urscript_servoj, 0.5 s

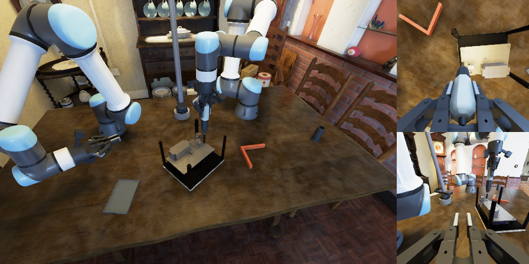R joints -32 17 115 48 62 2, 371 -323 947, -50 86 -8, 87 50 0, 13. L joints 34 -7 110 103 90 -116, 341 69 1014, -1 1 -100, 50 -87 -1, 32. Camera 957 -89 1446, -74 15 -66, 20 98 0
servoj([-0.5603, 0.3026, 2.0111, 0.8358, 1.0874, 0.0433]) # right
rq_move(216) # right
servoj([0.5958, -0.1170, 1.9201, 1.7943, 1.5740, -2.0232]) # left
rq_move(158) # left

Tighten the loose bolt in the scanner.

servoj([-0.5603, 0.3022, 2.0111, 0.8360, 1.0874, 0.0446]) # right
servoj([0.5954, -0.1184, 1.9187, 1.7929, 1.5734, -2.0253]) # left
rq_move(188) # left
